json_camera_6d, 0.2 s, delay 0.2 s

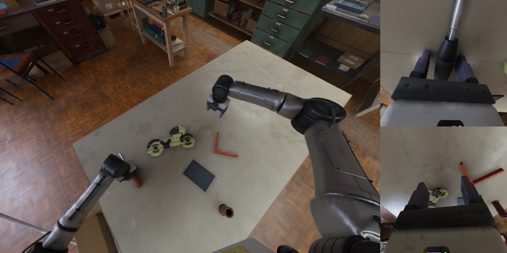R 138 -86 693, 0 47 88, 79 54 -29, 69. L -314 248 687, 0 47 88, 76 -57 31, 56. Base. Head -16 62. Camera 738, 0 -47 -88
{"right": {"position": [0.138, -0.086, 0.693], "rotation": [0.610, -0.699, 0.374, 0.793, 0.538, -0.287], "gripper": 0.069}, "left": {"position": [-0.314, 0.248, 0.687], "rotation": [-0.649, -0.671, 0.358, 0.761, -0.571, 0.309], "gripper": 0.056}, "base": [0.000, 0.000, 0.000], "head": [-0.275, 1.082]}

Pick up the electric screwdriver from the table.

{"right": {"position": [0.138, -0.086, 0.693], "rotation": [0.610, -0.698, 0.375, 0.792, 0.538, -0.288], "gripper": 0.069}, "left": {"position": [-0.314, 0.248, 0.687], "rotation": [-0.650, -0.669, 0.362, 0.760, -0.574, 0.305], "gripper": 0.013}, "base": [0.000, 0.000, 0.000], "head": [-0.276, 1.082]}
